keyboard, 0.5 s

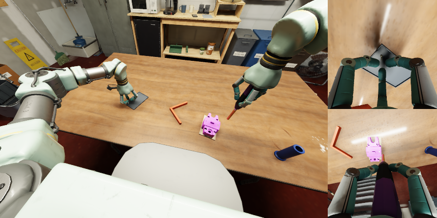R 309 315 299, 0 100 0, 55 0 -83, 25, tips 0 -18 145, 20 12 146, -18 10 145. L -234 538 508, 0 100 0, -56 0 83, 16, tips 0 16 132, 14 -8 132, -14 -8 132. Base. Camera 566, 0 78 63, 100 0 0

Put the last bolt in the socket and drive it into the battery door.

R> x15 middle -1 1 0 L> d1 f6 s1
